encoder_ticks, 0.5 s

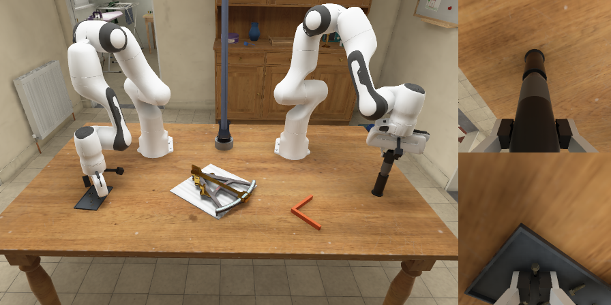R joints -35 21 5 155 -26 4 53, 407 -516 15, 0 0 -100, 84 54 0, 8. L joints -13 -4 -32 146 -3 38 -62, 383 673 194, 1 0 -100, -34 -94 0, 37. Camera 1387 28 822, -85 0 -53, -1 100 1
1645,2287,2108,3814,1746,2096,2651,8,1902,1998,1687,3710,2011,2475,1344,37

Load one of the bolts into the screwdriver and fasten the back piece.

1647,2289,2106,3813,1746,2094,2652,0,1903,1998,1687,3710,2012,2475,1344,27
